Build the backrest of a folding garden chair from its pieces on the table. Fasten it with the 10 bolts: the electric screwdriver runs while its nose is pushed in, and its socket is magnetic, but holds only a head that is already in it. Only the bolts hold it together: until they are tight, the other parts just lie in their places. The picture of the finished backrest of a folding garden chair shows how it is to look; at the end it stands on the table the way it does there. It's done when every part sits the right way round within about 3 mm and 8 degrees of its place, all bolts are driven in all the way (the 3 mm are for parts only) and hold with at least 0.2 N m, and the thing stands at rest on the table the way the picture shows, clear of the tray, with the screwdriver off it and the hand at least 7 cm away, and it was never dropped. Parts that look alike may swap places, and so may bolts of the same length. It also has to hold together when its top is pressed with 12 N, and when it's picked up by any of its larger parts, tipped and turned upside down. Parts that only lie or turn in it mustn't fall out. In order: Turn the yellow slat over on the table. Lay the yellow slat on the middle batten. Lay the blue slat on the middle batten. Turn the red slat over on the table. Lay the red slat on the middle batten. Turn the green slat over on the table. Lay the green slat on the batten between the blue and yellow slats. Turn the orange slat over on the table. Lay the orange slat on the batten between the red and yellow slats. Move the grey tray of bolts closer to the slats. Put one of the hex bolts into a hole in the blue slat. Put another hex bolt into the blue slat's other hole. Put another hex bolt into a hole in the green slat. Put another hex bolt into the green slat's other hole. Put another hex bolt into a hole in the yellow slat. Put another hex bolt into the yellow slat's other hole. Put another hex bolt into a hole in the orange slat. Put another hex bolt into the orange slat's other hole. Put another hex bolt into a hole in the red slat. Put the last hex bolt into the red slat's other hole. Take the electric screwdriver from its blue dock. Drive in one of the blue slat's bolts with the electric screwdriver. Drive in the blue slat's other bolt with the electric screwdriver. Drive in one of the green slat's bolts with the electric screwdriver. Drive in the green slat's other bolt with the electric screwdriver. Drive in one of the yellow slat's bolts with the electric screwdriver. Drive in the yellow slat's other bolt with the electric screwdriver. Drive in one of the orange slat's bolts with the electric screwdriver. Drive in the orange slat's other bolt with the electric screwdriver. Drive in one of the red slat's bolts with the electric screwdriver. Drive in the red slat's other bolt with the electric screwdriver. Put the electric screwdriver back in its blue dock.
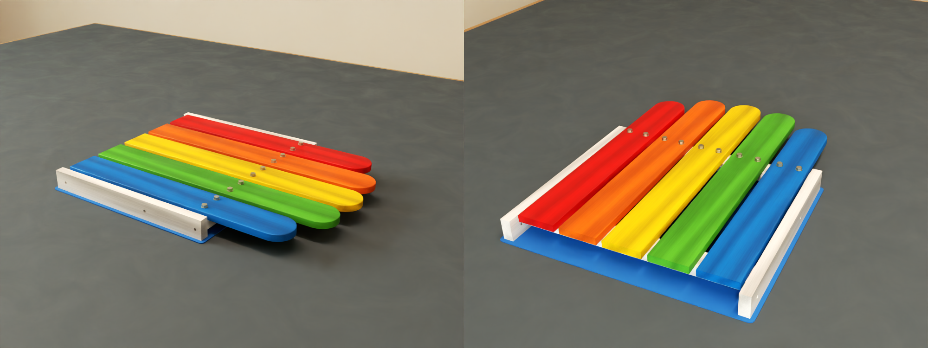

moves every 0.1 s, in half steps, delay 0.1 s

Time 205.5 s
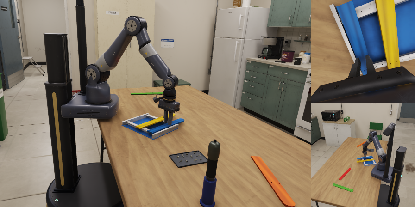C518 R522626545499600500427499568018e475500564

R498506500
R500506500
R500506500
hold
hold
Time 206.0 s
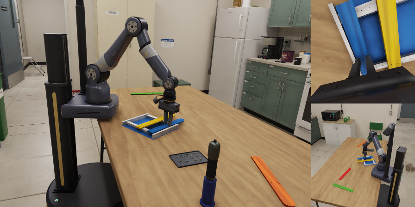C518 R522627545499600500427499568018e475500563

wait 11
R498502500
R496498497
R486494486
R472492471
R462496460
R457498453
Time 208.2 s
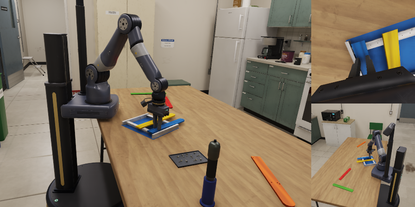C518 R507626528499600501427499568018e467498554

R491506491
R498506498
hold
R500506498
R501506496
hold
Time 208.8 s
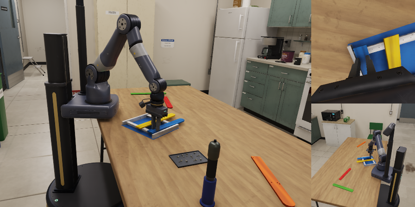C518 R505627526499600501427499568019e467498553

R501506496
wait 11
R501504496
R503502496
R506498501
R516494517
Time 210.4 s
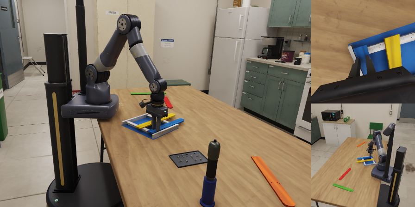C518 R506627526499600501427498568018e467498552

R526492530
R536496542
R539500549
R541500549
R541498549
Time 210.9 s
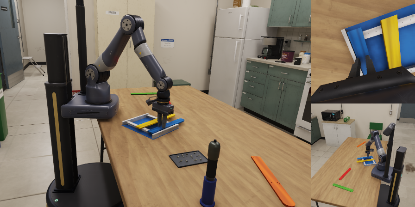C518 R514626535499600500427499568018e470499558

R541498549
R538500544
R529504535
R517504523
R507504509
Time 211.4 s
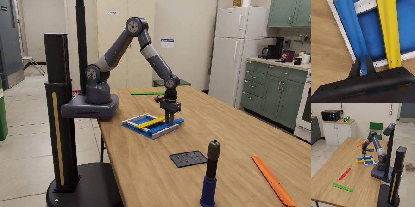C518 R524626547499600500427499568018e476501564

R500504502
hold
R496502499
hold
R494502501
hold
R492502501
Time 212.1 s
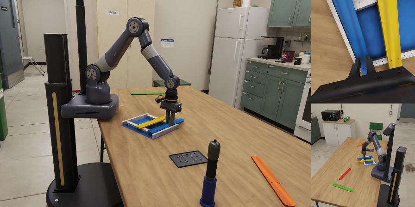C518 R525627547499600500427499568019e477501565

hold
hold
hold
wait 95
R496498499
R496492499
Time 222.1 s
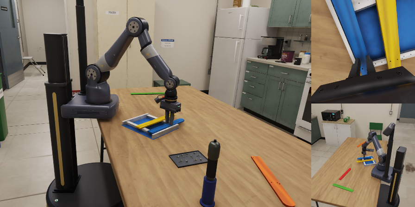C518 R524627548499600500427499568018e476501565

R500482502
R501470506502498498500
R501466518505494497503
R502466539507490493500
R504474563514484490504
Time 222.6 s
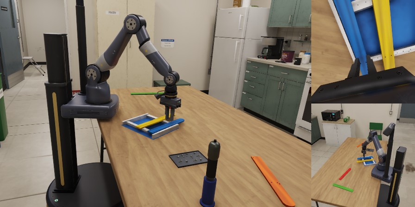C518 R524621551501600503425499566021e473497567

R509484584521478485500
R509492597523474483506
R510496607525472484500
R509496611528470486505
R509494611530470487500
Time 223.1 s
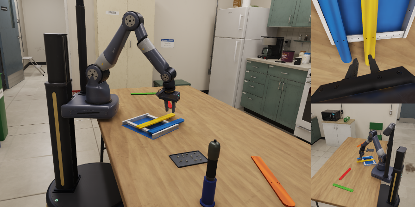C518 R527617576512597524412499547036e470493573

R509492611530470487505
R509494613530470489500
R507496610531470493505
R507496610531472493500
R505494612533472495505
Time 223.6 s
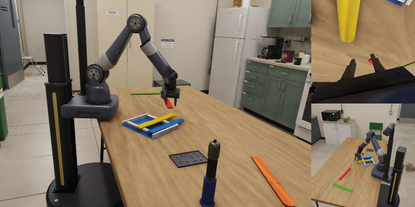C518 R530616606510585552402498520046e475496580

R502492614533470497500
R502494606531472497505
R501498597529474498500
R500508579524478502500
R499522559518484501500
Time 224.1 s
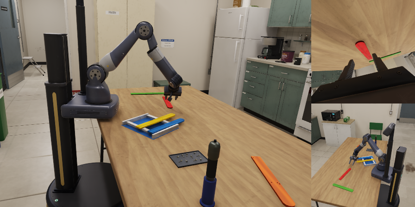C518 R531615635495567574400499494056e484505589

R499532532512492500500
R500538512506496501500
R500534502502498500504
R498522500
R498510500
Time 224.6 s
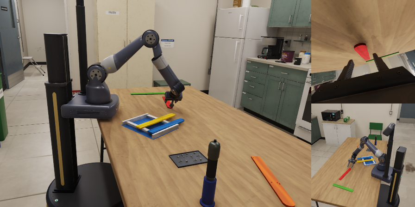C518 R531624641490562578401499488060e492515592

R500504500500502500497
hold
hold
hold
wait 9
R498498500500500500503
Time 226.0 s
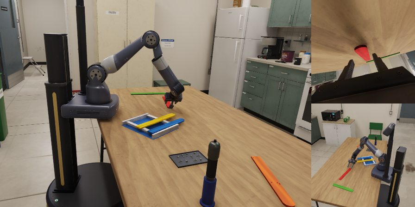C518 R531625641490562578401499489057e493516592

R496502499
R496506501500500500495
R497508504
R497508504
R495508503
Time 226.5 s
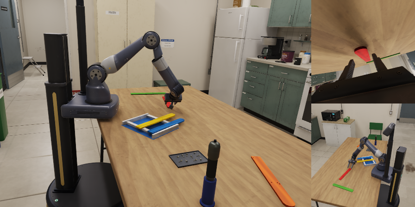C518 R531626642490562578401498489055e494517593

R495508503500500498497
R497508504
R498508502500500500500
R498508502
R498508500
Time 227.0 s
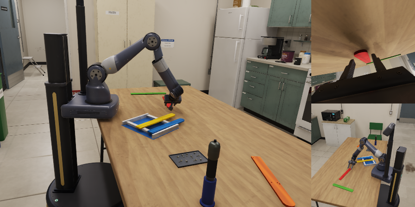C518 R530629643490562578401499489052e495519594

R498510500
R500510498
R500510498
R498510498
R498498500
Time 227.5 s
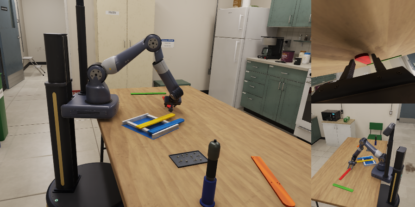C518 R531631643490561578401499488052e496521594

hold
hold
hold
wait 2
R498498498500500500460
R498498498500500500460
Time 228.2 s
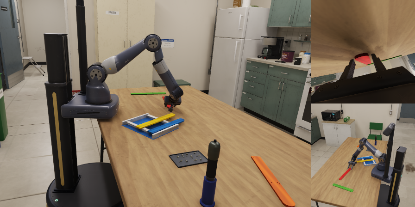C518 R530631643490562578401499489052e496521594

R498498498500500500460
R498498500500500500460
hold
hold
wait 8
R498494500
